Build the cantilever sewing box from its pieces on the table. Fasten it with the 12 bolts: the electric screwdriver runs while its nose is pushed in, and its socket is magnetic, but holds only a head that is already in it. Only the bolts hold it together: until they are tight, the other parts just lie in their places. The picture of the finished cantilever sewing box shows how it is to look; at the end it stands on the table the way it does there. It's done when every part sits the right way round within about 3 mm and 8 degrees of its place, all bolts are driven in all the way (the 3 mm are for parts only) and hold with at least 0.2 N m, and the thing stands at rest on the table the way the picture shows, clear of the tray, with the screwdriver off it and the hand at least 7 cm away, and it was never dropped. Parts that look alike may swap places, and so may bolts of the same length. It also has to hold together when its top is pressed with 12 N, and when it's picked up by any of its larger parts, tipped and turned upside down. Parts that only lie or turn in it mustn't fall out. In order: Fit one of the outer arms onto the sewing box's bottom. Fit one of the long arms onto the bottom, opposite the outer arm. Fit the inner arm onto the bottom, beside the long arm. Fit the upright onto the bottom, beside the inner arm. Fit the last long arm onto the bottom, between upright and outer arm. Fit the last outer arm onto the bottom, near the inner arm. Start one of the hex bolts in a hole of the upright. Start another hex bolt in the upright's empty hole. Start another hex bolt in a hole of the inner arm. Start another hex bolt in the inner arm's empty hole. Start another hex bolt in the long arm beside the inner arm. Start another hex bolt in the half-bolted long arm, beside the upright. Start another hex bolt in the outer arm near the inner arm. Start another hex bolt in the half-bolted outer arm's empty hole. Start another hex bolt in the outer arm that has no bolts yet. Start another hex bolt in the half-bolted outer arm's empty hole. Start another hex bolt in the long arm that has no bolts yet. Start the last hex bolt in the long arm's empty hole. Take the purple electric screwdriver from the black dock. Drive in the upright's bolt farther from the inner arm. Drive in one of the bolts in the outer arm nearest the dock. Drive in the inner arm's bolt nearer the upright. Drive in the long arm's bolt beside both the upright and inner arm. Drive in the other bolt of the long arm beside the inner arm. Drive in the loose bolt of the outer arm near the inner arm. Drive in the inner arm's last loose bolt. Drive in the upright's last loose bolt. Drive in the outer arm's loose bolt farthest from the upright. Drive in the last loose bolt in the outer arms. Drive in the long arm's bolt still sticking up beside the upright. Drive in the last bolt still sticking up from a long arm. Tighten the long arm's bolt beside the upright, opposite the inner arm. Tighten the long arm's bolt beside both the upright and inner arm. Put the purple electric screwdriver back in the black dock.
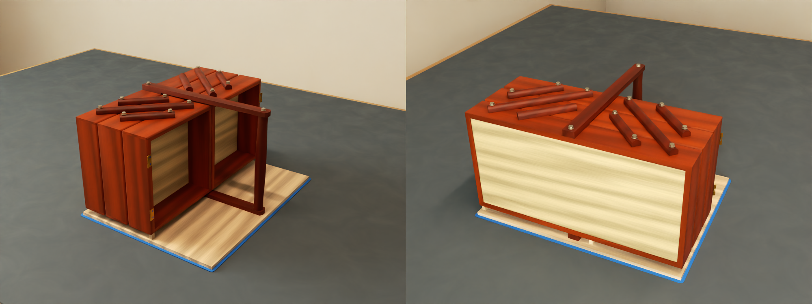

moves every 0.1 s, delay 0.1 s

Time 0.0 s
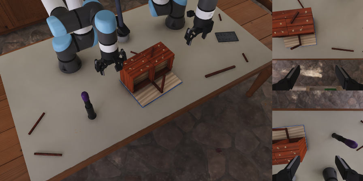C557 R471701411499600500413499451085 L573693451501600501587499549086

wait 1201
L502501501500499500500
L505503502500496500500
L511506505500492500460
L520510509500486500460
L528515514500480500460
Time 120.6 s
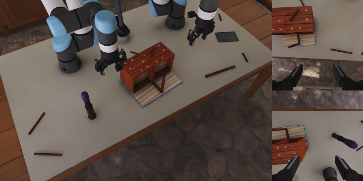C557 R471701411499600500413499451085 L580696454501600501578499563045

L535520517500474500481
L541523519500471500500
L543524520500469500500
L543524520500469499500
L544524520500469499500
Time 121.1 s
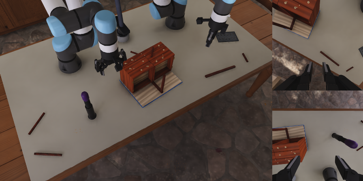C557 R471701411499600500413499451085 L602709464500600501533499595027

L543524520500469499500
L543525520500469499500
L544525520500469499500
L544524519500469499500
L543524519500470499500
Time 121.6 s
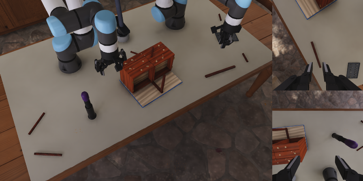C557 R471701411499600500413499451085 L626722475500600501474499597027

L543525519500470500500
L543525520500469500500
L544524520500468499500
L543524519501469499500
L543525519501469499500
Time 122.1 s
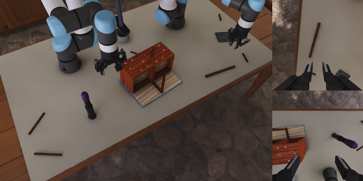C557 R471701411499600500413499451085 L647734485499600501429499570027

L543525520500469499500
L543525520500469499500
L544526520500469499500
L544525519500470499500
L542525518500471499500
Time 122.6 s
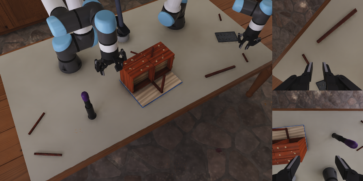C557 R471701411499600500413499451085 L670748495499600501402499519027

L535525515500475499500
L527525512500480499500
L519522508500486499500
L511516504500492499500
L505512502
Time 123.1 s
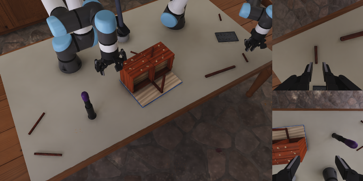C557 R471701411499600500413499451085 L683760501499600501401500486027

L501507500
hold
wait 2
L500500500
hold
hold
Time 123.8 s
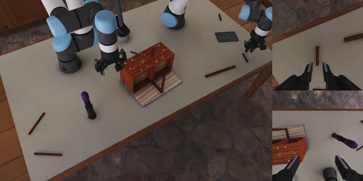C557 R471701411499600500413499451085 L684762501500600501401500485027

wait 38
L500501500
L500504500
L500509500
L500513499
L500517499
L501520499
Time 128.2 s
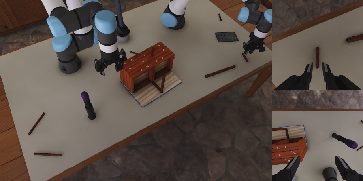C557 R471701411499600500413499451085 L684767501500600501401500485027

L501520500
L500516500
L500511500
L500507499
L500504500
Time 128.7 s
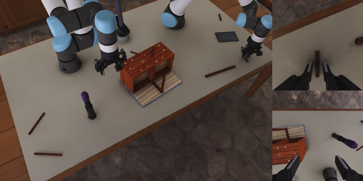C557 R471701411499600500413499451085 L684775501500600501401500485027

L500502500
L500501500
hold
L500500500500500500485
hold
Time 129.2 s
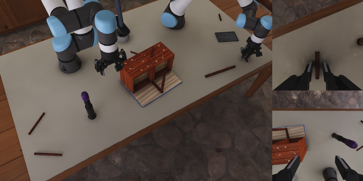C557 R471701411499600500413499451085 L684776501500600501401500485023

hold
hold
L500500500500500500489
hold
hold
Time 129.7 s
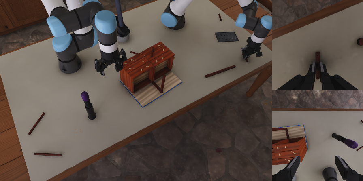C557 R471701411499600500413499451085 L684776501500600501401500485010

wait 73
R496500499500501500500 L500498500
R492500498500502500460 L500494500
R483500495500504500460 L499487500499501500500
R474500493500506500460 L497482500499502500500
R465500490500508500481 L491475498496506499500
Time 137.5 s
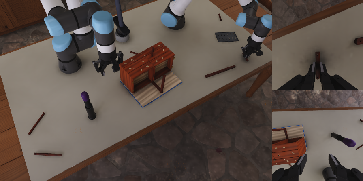C557 R464701409499600501410499456042 L683771501500600500401500487010

R458500487500510500500 L483471496493510498500
R453500486500511500500 L475470494489516496500
R450501486500512501500 L466471492485522496500
R450505486500512501500 L461472490482525495500
R452509486500511501500 L458473489481527495500
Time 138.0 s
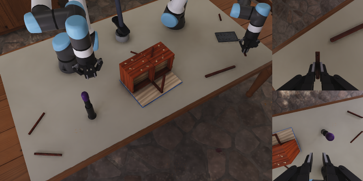C557 R442702402500600501404500473026 L671757498503598480401506514010

R455515487500510501500 L457474489480528495500
R457521488499510501500 L456474489480528495500
R459527489499510501500 L455473488480528495500
R460530488500510501500 L456473489480529495500
R459531488500510501500 L456472489480529495500
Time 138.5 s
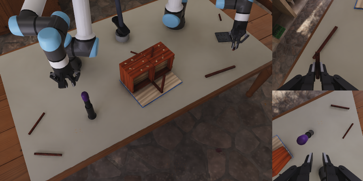C557 R416714395500600501400500494026 L645741491492582444426533558010

R459531488499510501500 L455472489480529496500
R459532489499509501500 L454472489480529495500
R460532489500509501500 L455472490480529495500
R460532488500510501500 L454471491480529495500
R460531487499510501500 L454471491480530496500
